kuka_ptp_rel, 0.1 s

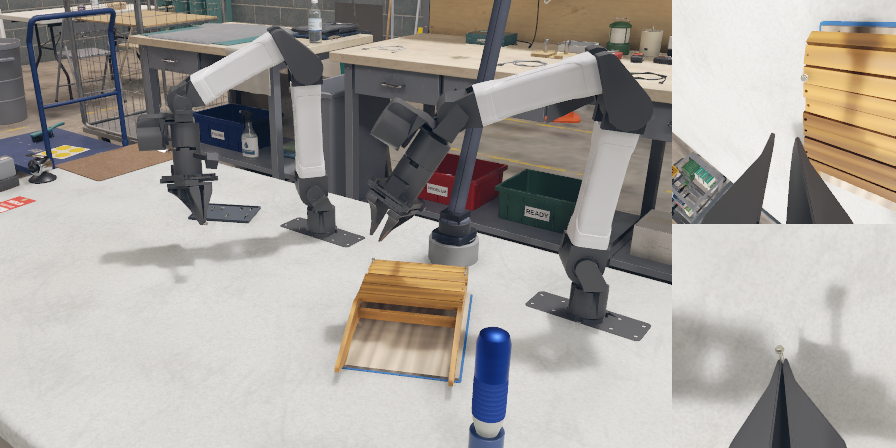R joints -39 1 115 63 73 61, 314 -393 90, 20 22 -95, 97 -19 16, 1. L joints 57 -7 114 40 97 68, 241 -10 135, 40 -38 -84, -13 88 -46, 16. Camera 1151 657 618, -71 -59 -38, -64 77 -2

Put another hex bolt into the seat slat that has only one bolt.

R: PTP_REL {A1 3.91, A2 -0.11, A3 -0.39, A4 0.34, A5 -1.33, A6 0.26}
R: GRIP(0.0)
L: PTP_REL {A1 1.15, A2 0.21, A3 1.49, A4 -5.01, A5 0.94, A6 1.84}
